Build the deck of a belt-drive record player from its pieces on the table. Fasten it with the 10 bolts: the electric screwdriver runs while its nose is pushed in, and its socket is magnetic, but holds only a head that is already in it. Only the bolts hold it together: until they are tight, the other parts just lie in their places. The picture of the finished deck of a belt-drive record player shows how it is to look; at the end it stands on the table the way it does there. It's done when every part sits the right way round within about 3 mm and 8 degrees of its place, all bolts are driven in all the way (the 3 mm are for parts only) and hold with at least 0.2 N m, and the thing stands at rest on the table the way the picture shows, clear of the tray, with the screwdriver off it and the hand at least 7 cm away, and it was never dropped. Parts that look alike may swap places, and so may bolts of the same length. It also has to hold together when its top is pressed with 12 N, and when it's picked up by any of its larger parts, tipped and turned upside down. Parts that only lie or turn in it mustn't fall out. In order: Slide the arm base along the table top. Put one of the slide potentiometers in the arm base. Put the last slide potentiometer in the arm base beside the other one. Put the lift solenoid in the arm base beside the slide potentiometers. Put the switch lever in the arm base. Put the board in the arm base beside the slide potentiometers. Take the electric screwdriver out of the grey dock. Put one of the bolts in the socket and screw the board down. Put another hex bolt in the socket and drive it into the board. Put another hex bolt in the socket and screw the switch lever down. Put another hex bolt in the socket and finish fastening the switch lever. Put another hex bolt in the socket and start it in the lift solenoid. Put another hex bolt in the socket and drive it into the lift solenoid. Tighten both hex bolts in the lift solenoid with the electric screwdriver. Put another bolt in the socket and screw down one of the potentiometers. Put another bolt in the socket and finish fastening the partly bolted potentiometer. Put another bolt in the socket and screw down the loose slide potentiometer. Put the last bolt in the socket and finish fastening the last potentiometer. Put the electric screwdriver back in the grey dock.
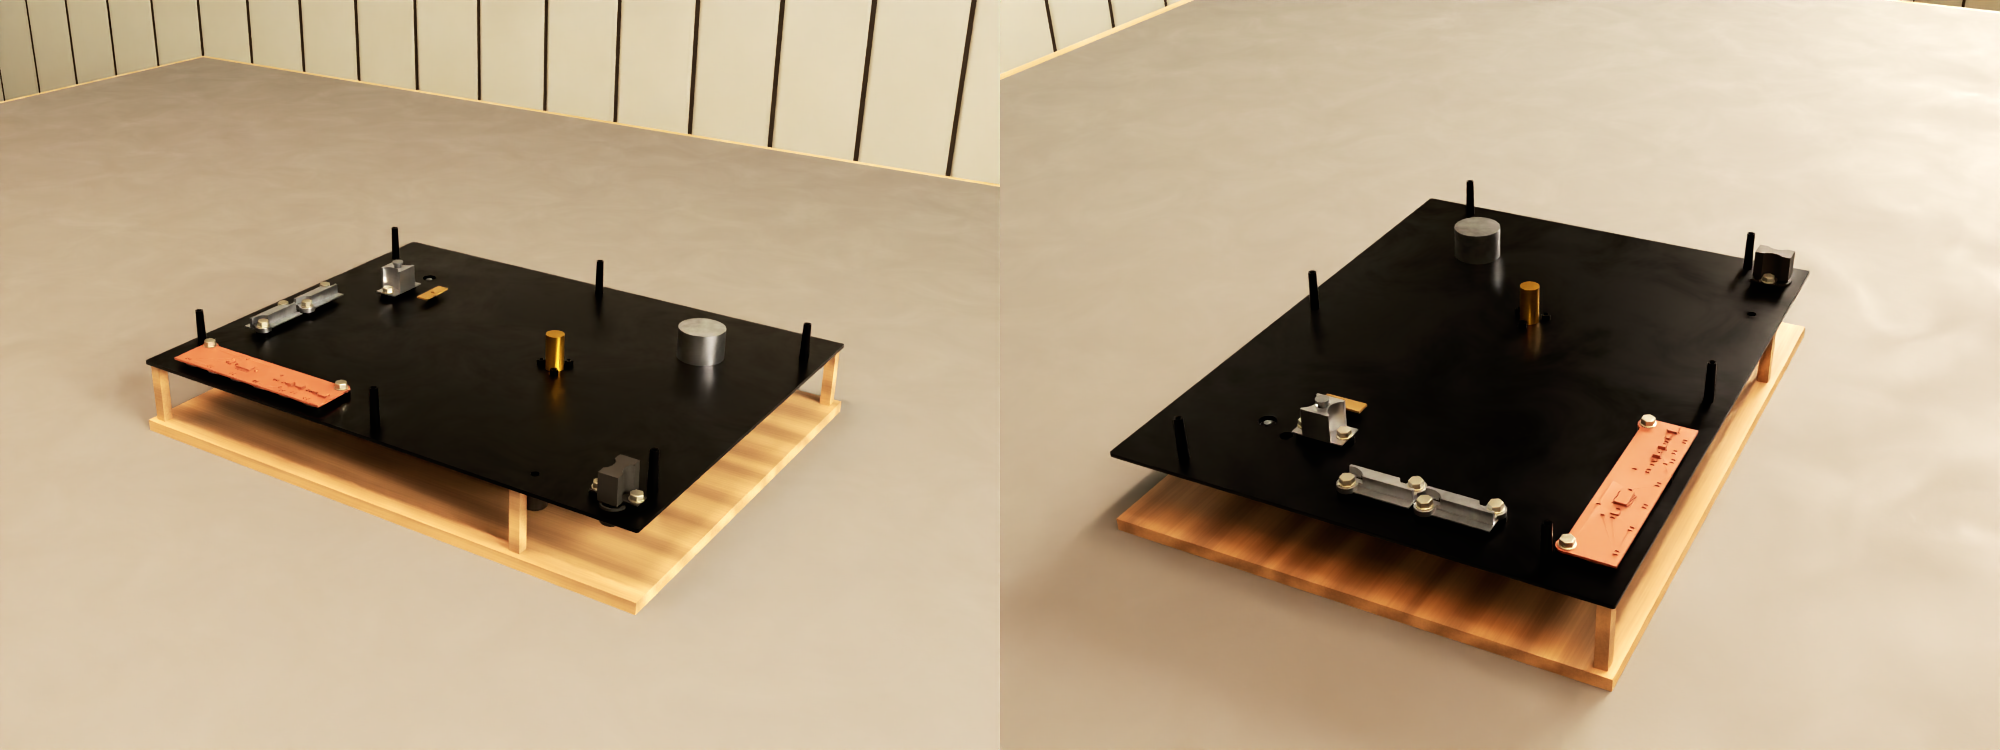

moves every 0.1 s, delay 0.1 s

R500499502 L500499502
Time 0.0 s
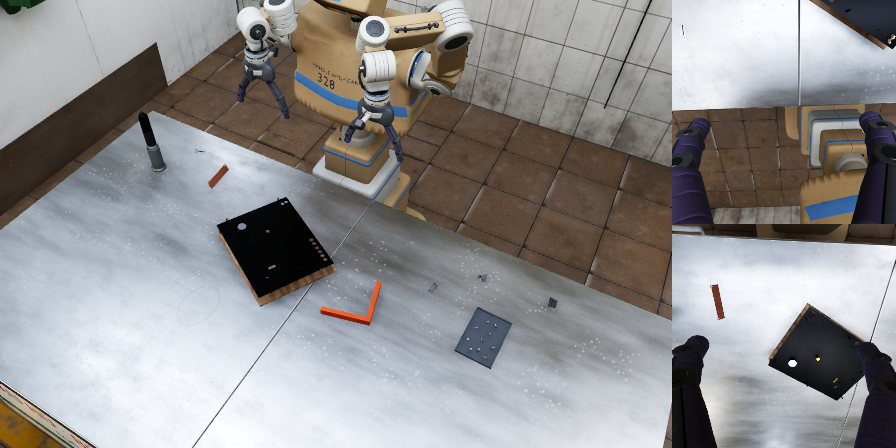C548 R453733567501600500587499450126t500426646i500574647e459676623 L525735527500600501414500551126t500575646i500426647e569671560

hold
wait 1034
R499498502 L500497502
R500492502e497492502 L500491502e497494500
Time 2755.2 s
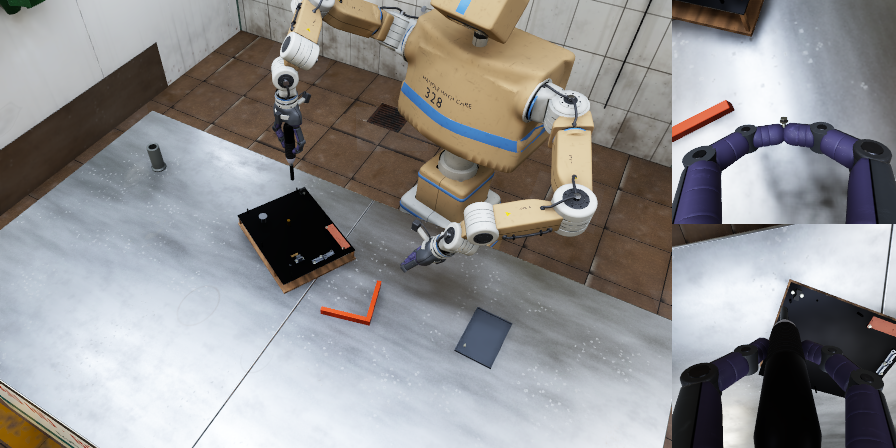C548 R472761557500600497576498435022t500481646i500520646e489680609 L548797485456580539566500575000t500507630i500494630e632729465

R516496494500494500500 L488499519506494508500
R516496493500493500500 L486498519506494508500
R515496493500494500500 L488499519506495508500
R515496493499494500500 L489500519506495508500
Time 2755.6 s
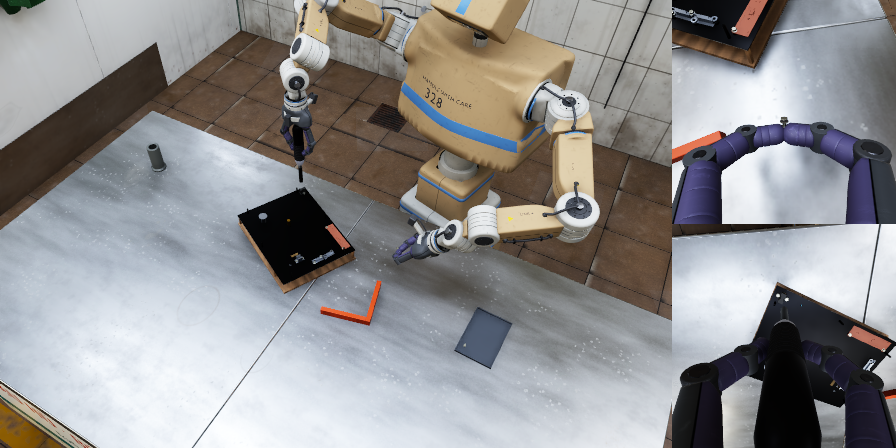C548 R478760553501600498582498443022t500481646i500520646e491679606 L542797494444572542560499580000t500507630i500494630e635736466

R516497493499494500500 L489499518505494509500
R516497494500493500500 L489499520505494509500
R515497494500494500500 L488498520505494509500
R516496493500494500500 L488498520505494509500
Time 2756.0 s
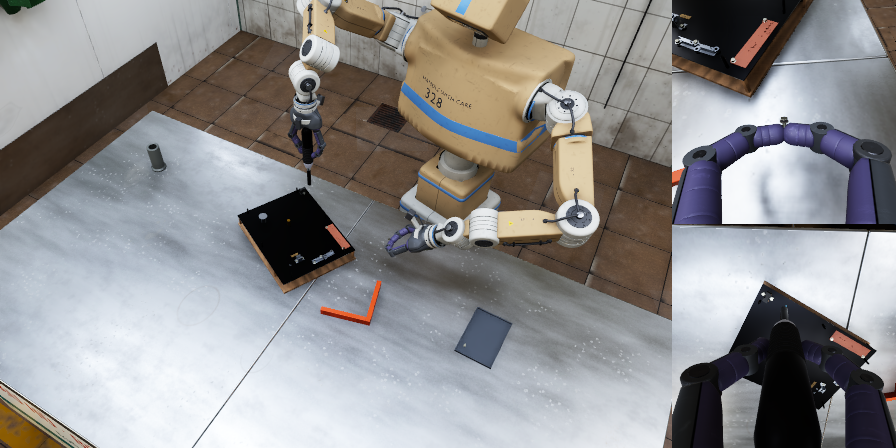C548 R484760550501600497587498451022t500481646i500520646e493678604 L537797501433561542553500585000t500507630i500494630e638743468

R516496493500494500500 L488498521504494509500e501516506
R516496494500494500500 L489498521504495509500
R516496494500494499500 L488498521504495509500
R516495494500494499500 L488499519504494509500
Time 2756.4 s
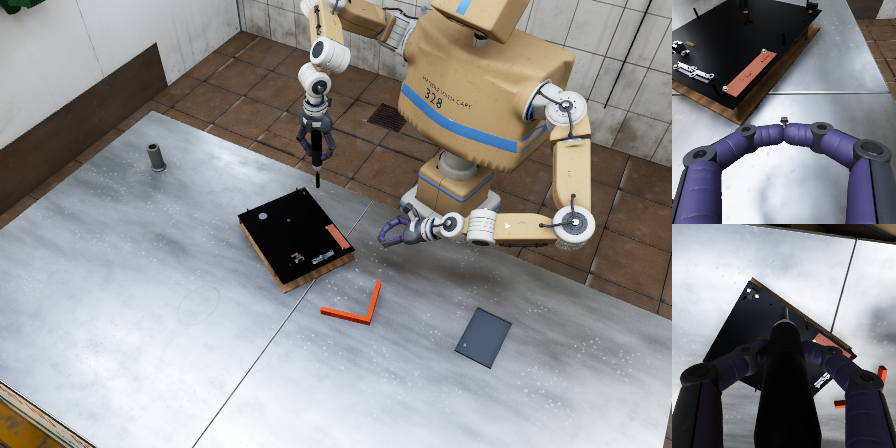C548 R491759547501600498591498459022t500481646i500520646e495678601 L531796510423549540546500589000t500507630i500494630e639750471

R516496493500493500500 L488499520504494509500
R516496493499493500500 L489499521504494509500
R515496494499494500500 L489499520503494509500
R515495494500494500500e510496491 L488500521503494510500
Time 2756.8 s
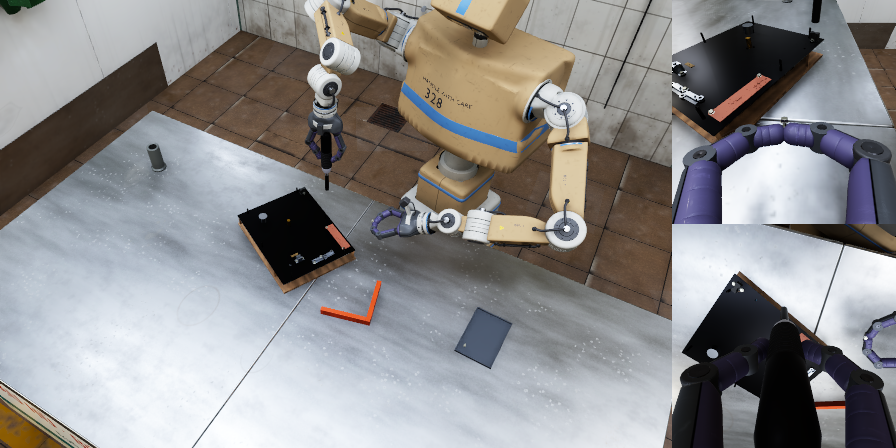C548 R497758543501600497595498468022t500481646i500520646e498677598 L526796518414537535538500592000t500507630i500494630e639760477

R515496494500494500500 L487500520503494510500
R515496493500495500500 L487501519503494509500
R514498495500496500500 L487501519503494509500
R513499496500496500500 L488500520503494510500
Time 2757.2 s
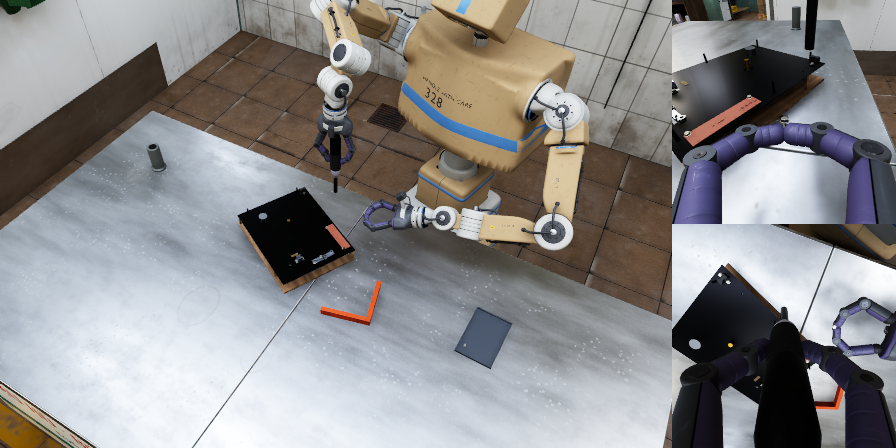C548 R503757540501600498597498475022t500481646i500520646e502676595 L520796526407523529530500595000t500507630i500494630e636770486

R513500498 L488499520502494509500
R513500499499498500500 L488499520502494509500e489518525
R512501499 L488498519501494509500
R510501498500499500500 L489498517501494508500
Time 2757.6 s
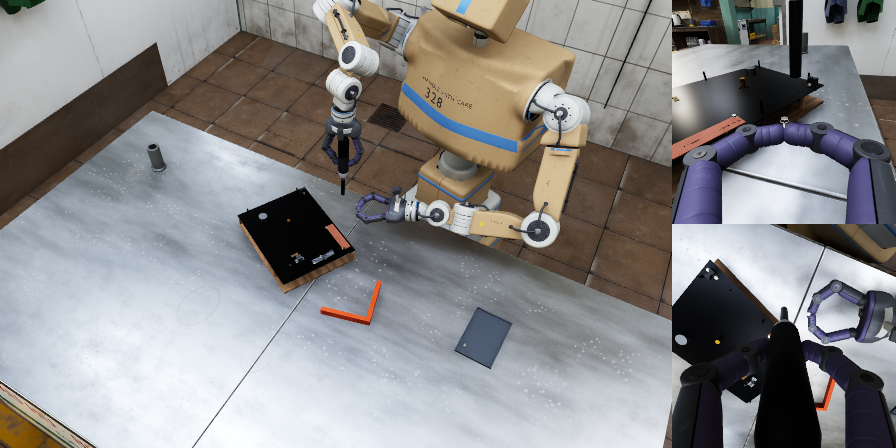C548 R508758539501600497598498478022t500481646i500520646e503676593 L515796534403510522522500597000t500507630i500494630e633778496

R509500498 L492498513501496506500
R508500499 L495498509501497505500
R508500499 L498498505
R507500500
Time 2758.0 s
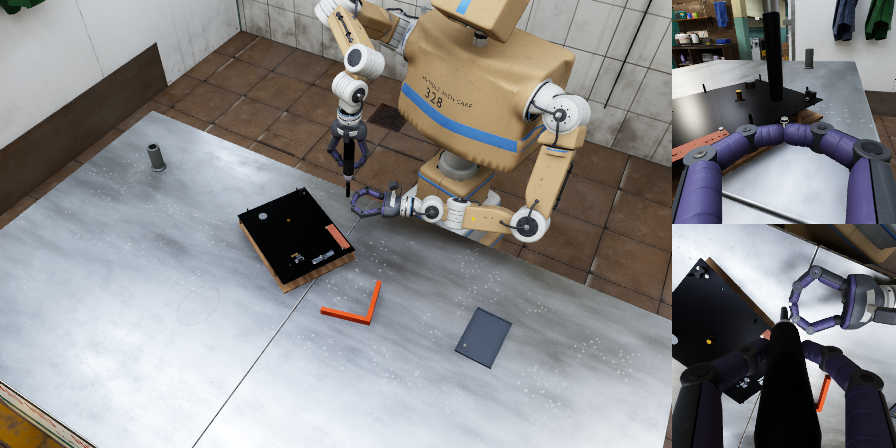C548 R511759537501600498598498479022t500481646i500520646e504677591 L512796538402503518518500598000t500507630i500494630e631781503

hold
R502498501
hold
R501498501
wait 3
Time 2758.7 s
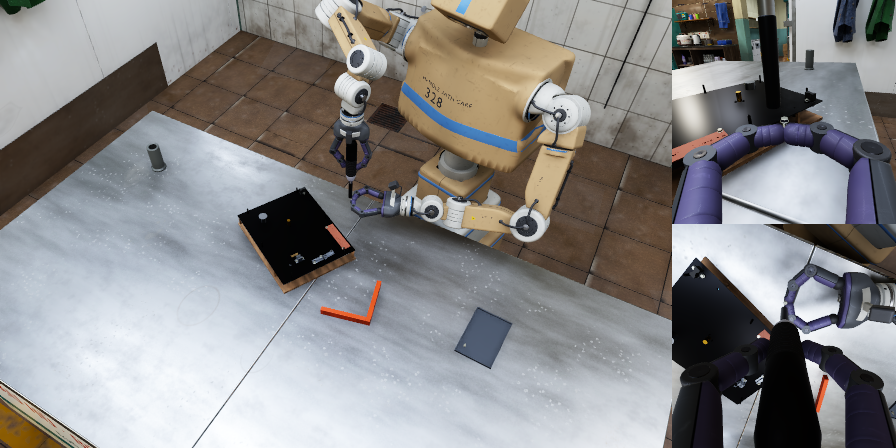C548 R512759537501600498598498479022t500481646i500520646e504677591 L512796538402503518518500598000t500507630i500494630e631781503

hold
hold
hold
hold
hold
hold
hold
hold
hold
hold
hold
hold
hold
hold
Lt500496497
hold
hold
Li500507496
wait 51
Rt500528486
hold
hold
hold
hold
hold
hold
hold
hold
hold
hold
hold
hold
hold
hold
hold
hold
hold
hold
hold
hold
hold
hold
hold
hold
hold
hold
hold
hold
hold
hold
hold
hold
hold
hold
hold
hold
hold
hold
hold
hold
hold
hold
hold
hold
R501498502
R502500505500503500500
R503501507500506500500
R503502506500505500500
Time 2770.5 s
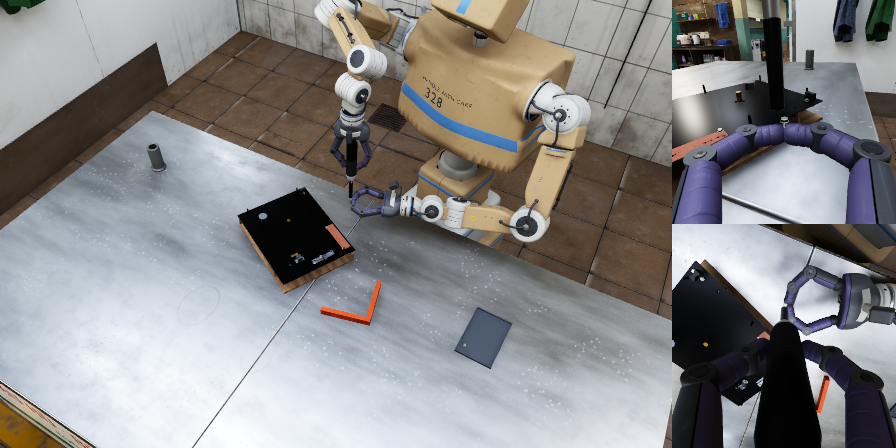C548 R513760538501600498597498475022t500481646i500520646e503677592 L512796538402503518518500598000t500507630i500494630e631781503

R502502504500503500500 L500498501
R501501502
hold
hold
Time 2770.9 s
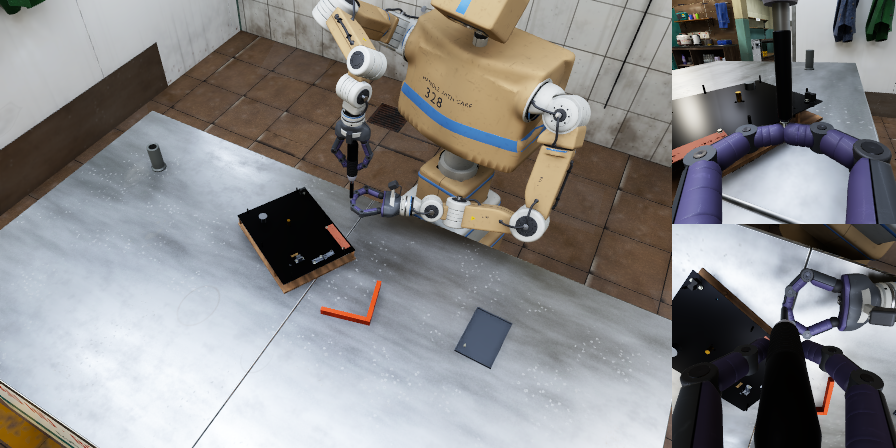C548 R513761539501600498596498472022t500481646i500520646e502678592 L512796538402503518518500598000t500507630i500494630e631781503

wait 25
Li500506496
hold
hold
hold
hold
R501499502
hold
R501500501
hold
R501498501
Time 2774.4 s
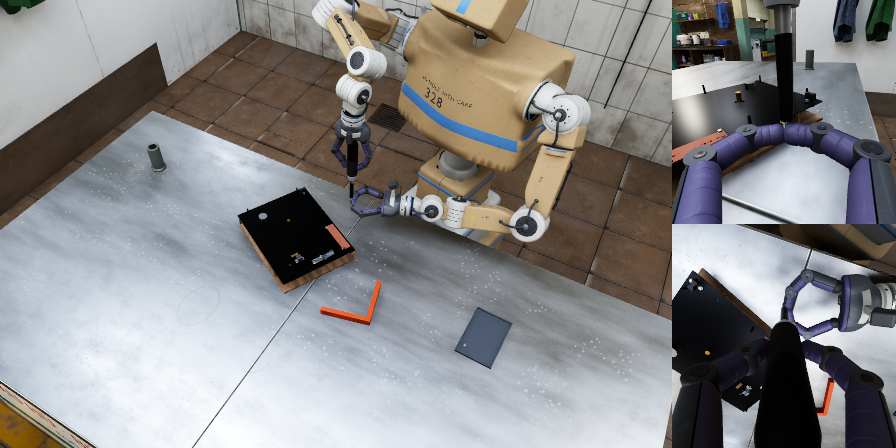C548 R513762539501600498596498472022t500481646i500520646e502678592 L512796538402503518518500598000t500507630i500494630e631781503

hold
hold
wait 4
R501498501500498500500
R500499500500495500500
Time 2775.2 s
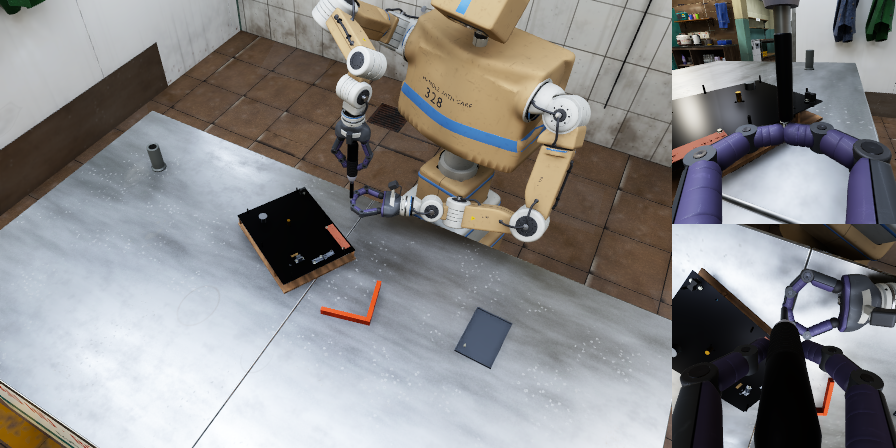C548 R513761539501600498596498472022t500481646i500520646e502678592 L512796538402503518518500598000t500507630i500494630e631781503

R500499500500493500500
R501499501500494500500
R501498501499499500500
R501498501499505500500
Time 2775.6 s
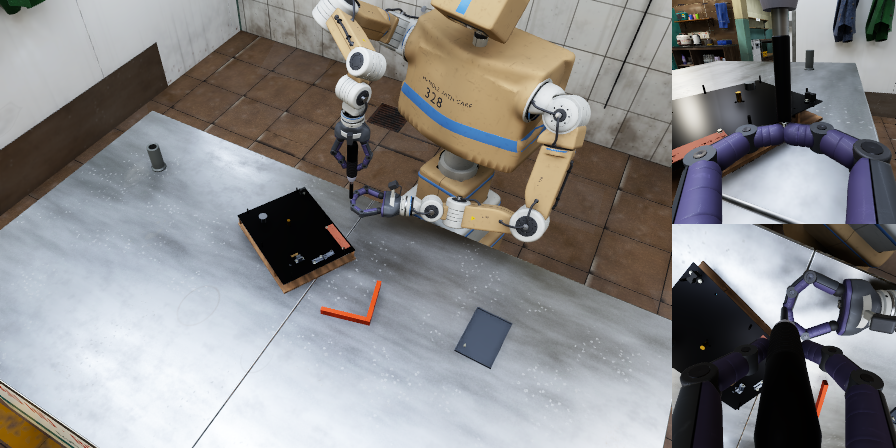C548 R513762539501600498598498480022t500481646i500520646e502678592 L512796538402503518518500598000t500507630i500494630e631781503

R501498501500509500500
R502498501500510500500e503499498
R502498501500510500500
R501498502500508500500e503497500
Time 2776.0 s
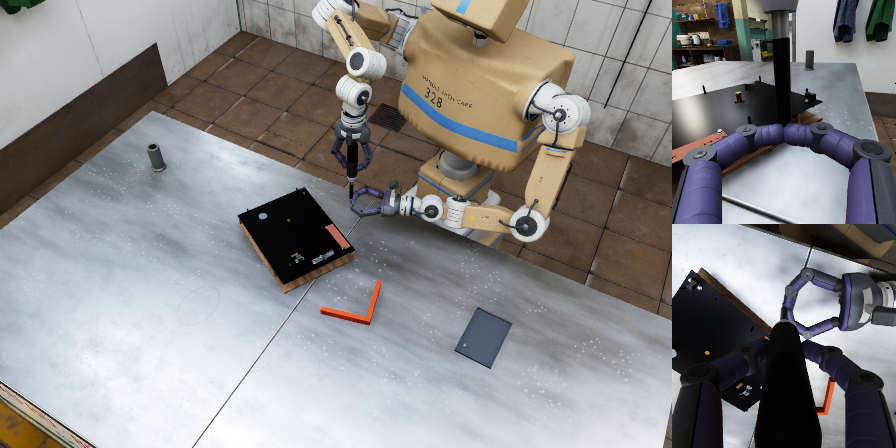C548 R513762539501600497595498468022t500481646i500520646e502678592 L512796538402503518518500598000t500507630i500494630e631781503

R501498501500503500500
R501497501500497500500
R500497501500493499500
R500497501500493499500
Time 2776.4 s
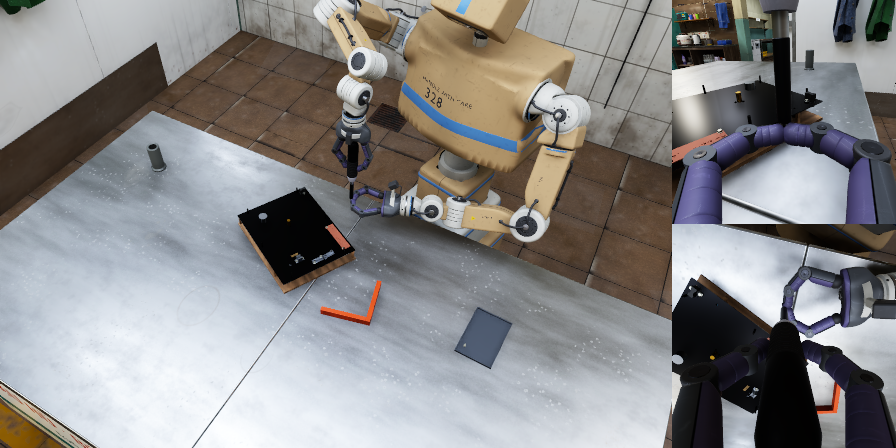C548 R513762539501600498594498467022t500481646i500520646e503677592 L512795538402503518518500598000t500507630i500494630e631781503

R501498501500496500500
R501498501
hold
hold
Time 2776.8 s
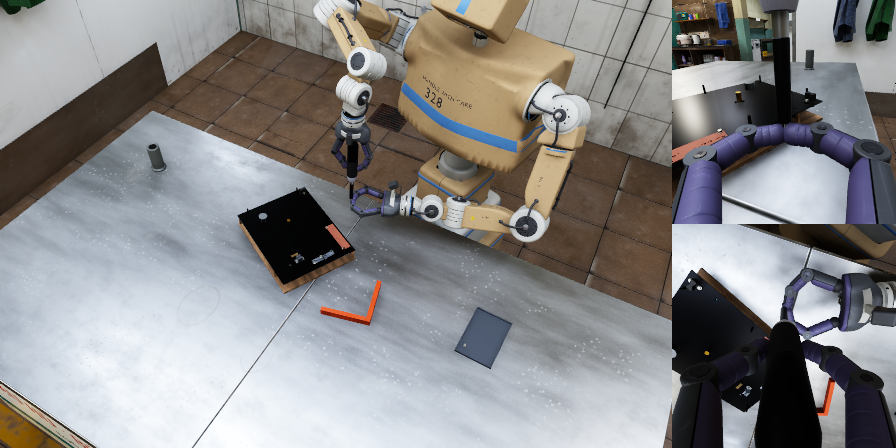C548 R513762539501600498596498472022t500481646i500520646e503677592 L512796538402503518518500598000t500507630i500494630e631781503

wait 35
Ri500459476
hold
hold
hold
hold
hold
hold
hold
hold
hold
Lt500495497
hold
hold
hold
hold
hold
hold
hold
hold
hold
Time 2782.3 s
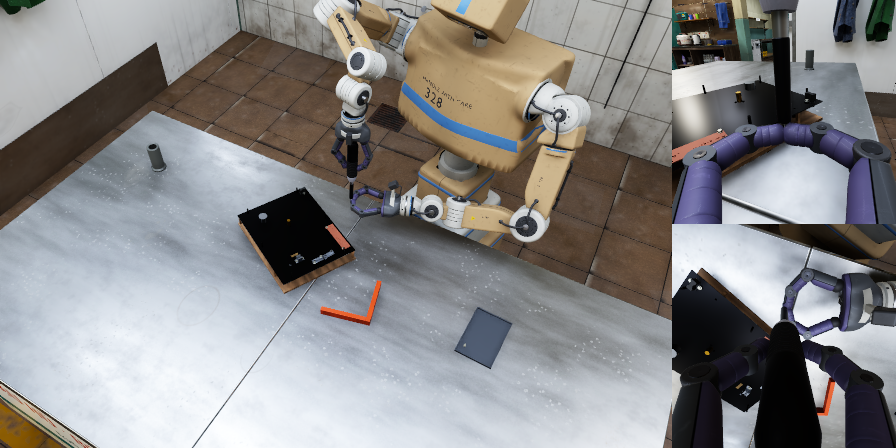C548 R513762539501600498596498472022t500481646i500520646e503677592 L512796538402503518518500598000t500507630i500494630e631781503

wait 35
Lt500497498i500504498
Lt500499500i500501500
Lt500502500i500498500
Lt500504500i500496500
Lt500506500i500494500
Li500495500
hold
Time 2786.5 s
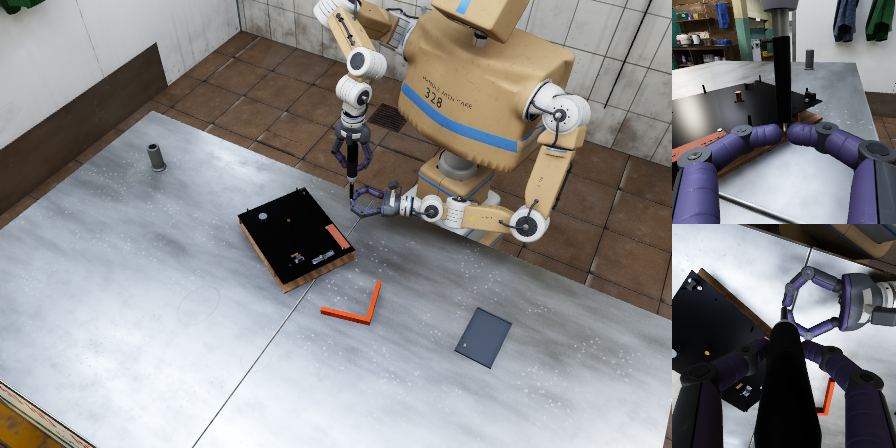C548 R513762539501600498596498472022t500481646i500520646e503677592 L512796538402503518518500598006t500512630i500489630e631781503

Lt500501500
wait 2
R501497501 Li500499500
R501496501
R501494501
R500491501 L504498500
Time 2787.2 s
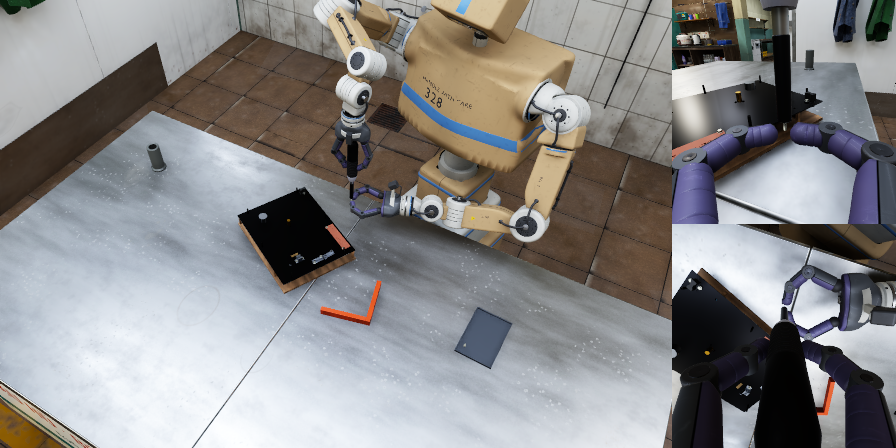C548 R513761539501600498596498472022t500481646i500520646e503676592 L512796538402503518518500598009t500513630i500487630e631781503

R500489501 L508498500
L513497498
L519496492499500498500
L526495482499500494500
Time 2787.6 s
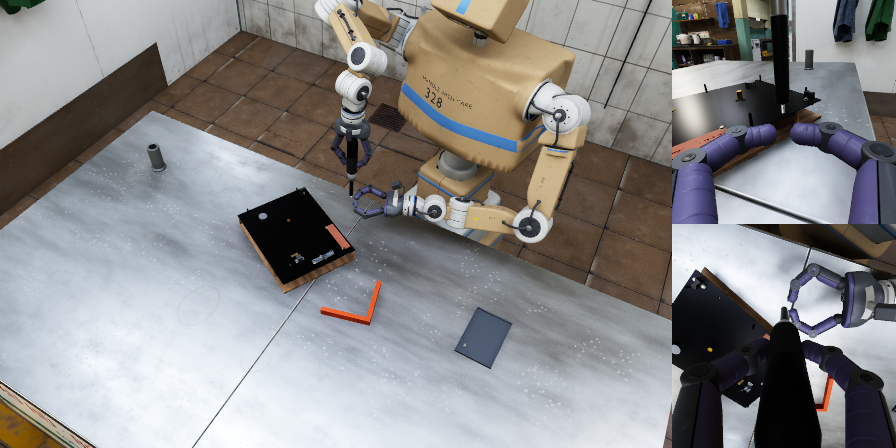C548 R513759539501600498596498472022t500481646i500520646e504675593 L516795537402504518518500598009t500513630i500487630e636781501

R501498501 L529495472498500489500i500501500
L529495464498500485500e525471460
L528495461498500483500t500499500
L528497459497501482500t500497498i500504498
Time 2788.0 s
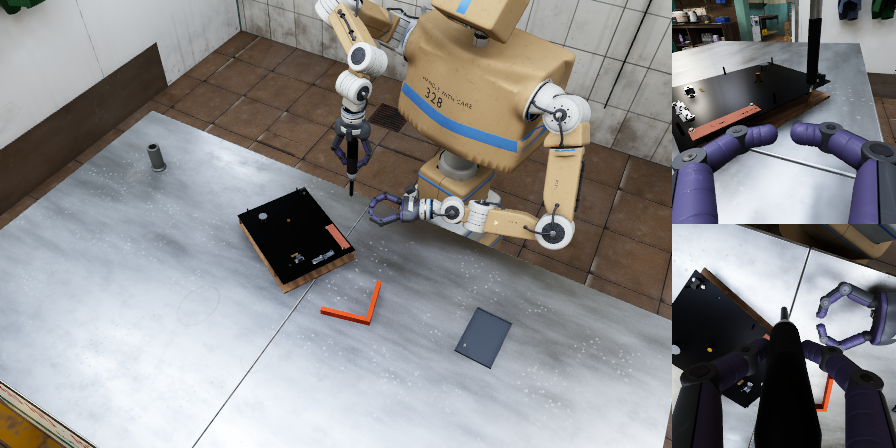C548 R513759539501600498596498472022t500481646i500520646e504675593 L528794524404521517517500598009t500513630i500488630e646770486

L526497458496501482500t500496498i500505497
L524494456494502483500t500495498i500507497
L524493456490504483500t500498500i500503499
L525493457485508483500t500502502i500497503e504453475
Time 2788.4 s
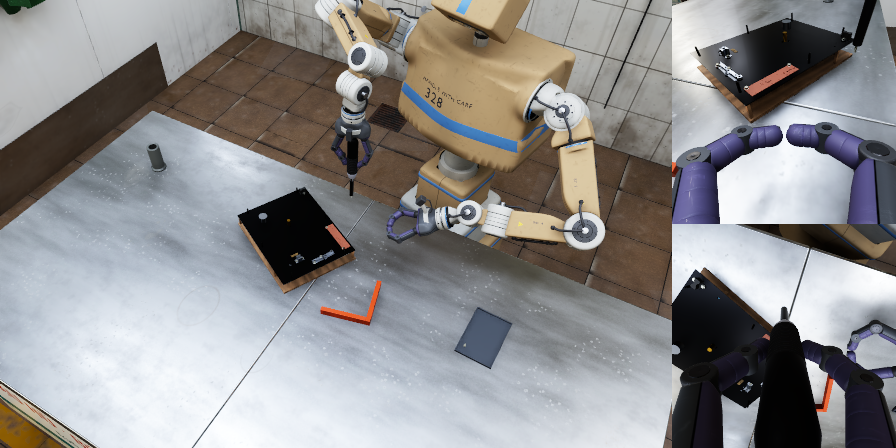C548 R513759539501600498596498472022t500481646i500520646e504675593 L539793505412545516520504598000t500509628i500493627e653753473

L527494457482510483500
L527497457484510482500
L526499458488508482500i500499501
L525498456492506481500
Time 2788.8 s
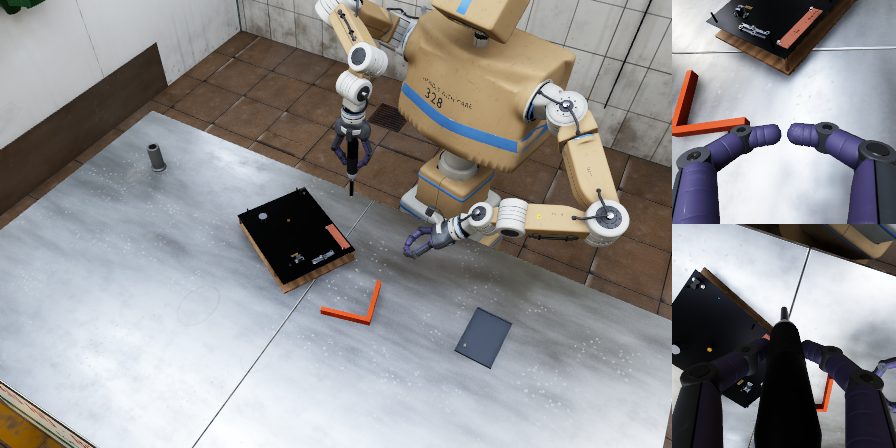C548 R513759539501600498596498472022t500481646i500520646e504675593 L550792486427567513535520592004t500511630i500490630e654738466

L524496455495502481500t500499500i500501500
L523496455498499481500
L523497457500496480500t500495500i500505500e477477494
L524498457501492479500i500505500
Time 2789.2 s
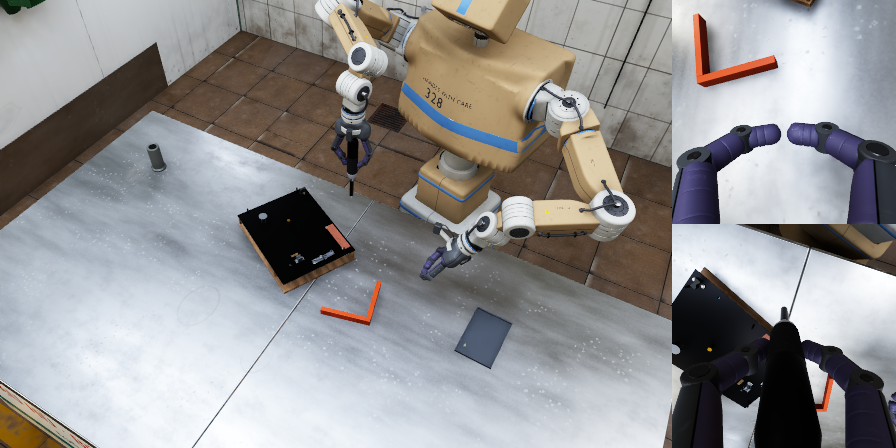C548 R513759539501600498596498472022t500481646i500520646e504675593 L560792466447585510541515590003t500510630i500491631e649728464

L524498459501489480500t500496500i500505500e470478497
L523496460502487480500t500499499i500502498e465472499
L523495459501486480500t500497498i500506497e459467502
L523496459499487480500t500495496i500509494e453469506
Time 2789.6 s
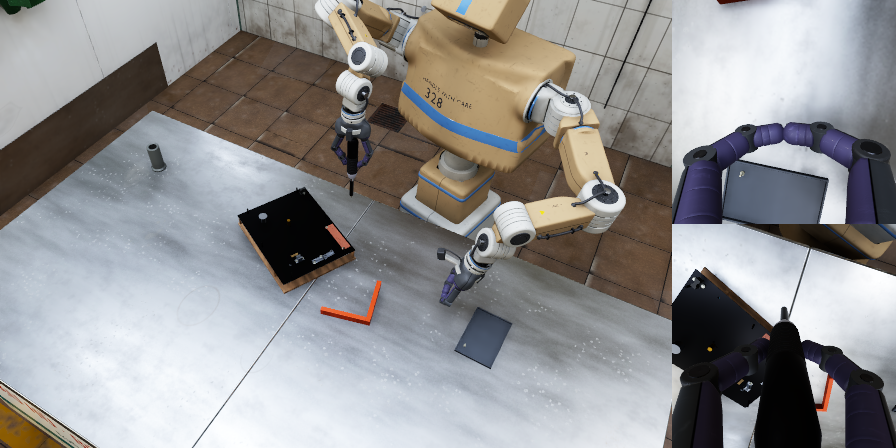C548 R513759539501600498596498472022t500481646i500520646e504675593 L571792448472596506529502596000t500507630i500494631e637717464

L522499463498490482500t500495497e450476510
Re503505500 L520506468497494484500
L514512474497498488500e450505516
L508522484497500492500
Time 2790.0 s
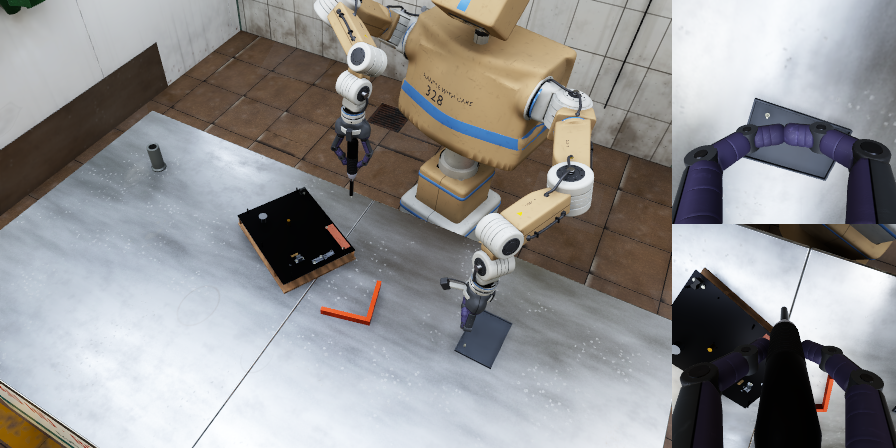C548 R513759539501600498596498472022t500481646i500520646e504675593 L580795433495600503518498598000t500506629i500495630e618713468

L502521491497500496500
L501522499
L500514502
L501505503
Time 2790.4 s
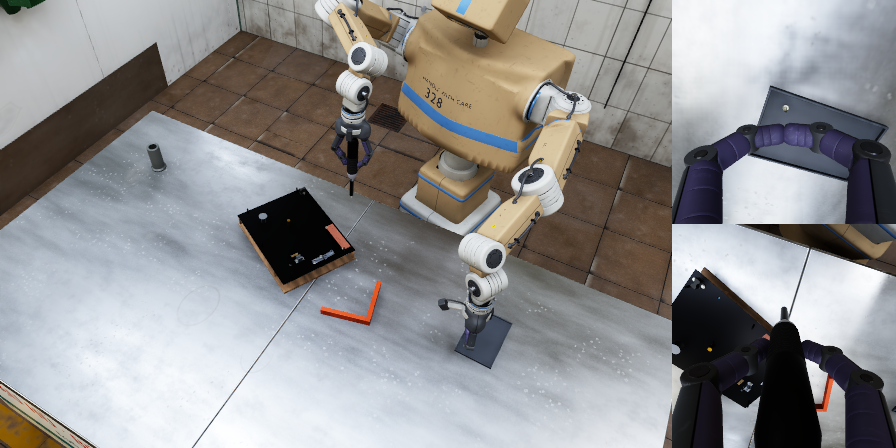C548 R513759539501600498596498472022t500481646i500520646e504675593 L581804429500600501518499598000t500506629i500495630e611720472

L501500503
hold
hold
hold
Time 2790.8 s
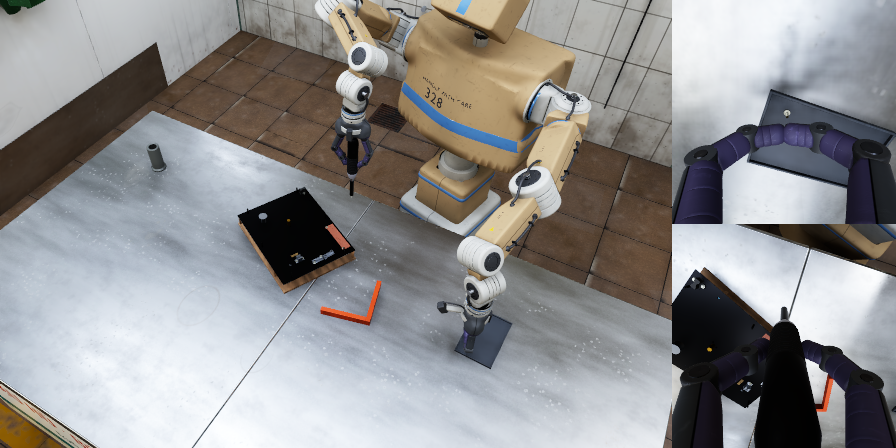C548 R513759539501600498596498472022t500481646i500520646e504675593 L580805429500600501518499598000t500506629i500495630e611720472

hold
hold
hold
hold
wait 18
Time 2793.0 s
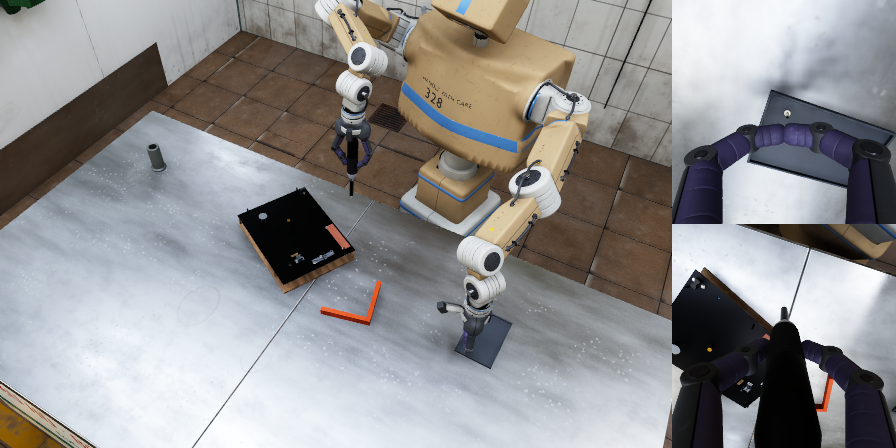C548 R513759539501600498596498472022t500481646i500520646e504675593 L580805429500600501518499598000t500506629i500495630e611720472

hold
hold
hold
hold
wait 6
